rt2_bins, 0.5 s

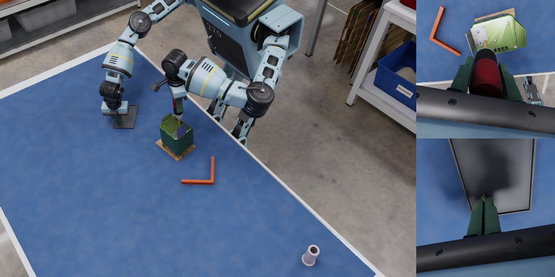R 610 -120 15, 0 0 -100, -80 60 0, 2. L 473 178 286, 1 1 -100, -34 -94 -2, 37. Base. Camera 1013 1024 1329, -40 -48 -78, -78 63 1

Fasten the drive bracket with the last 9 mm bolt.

0 128 128 130 128 128 128 255 128 127 141 128 128 128 191 128 128 128
